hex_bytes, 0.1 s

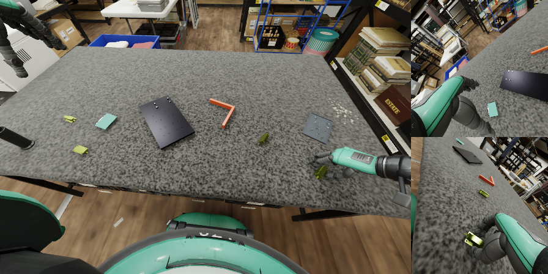R 412 490 179, -4 100 4, -65 -5 75, 30, tips 15 25 124, 23 69 126, 6 70 125, -9 40 66, -21 39 59. L -376 162 331, 0 100 0, -11 0 -99, 96, tips 15 12 123, 21 -106 124, 4 -106 125, -13 -107 122, -28 -104 102. Base. Camera 509, -1 83 55, 100 1 0

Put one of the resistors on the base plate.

8008008007FF80080DD7F8078277F98007ED7FF8007EC7FF8008008008068007F3800800800800800800000800800800800800800800800800800800800800800800800800800
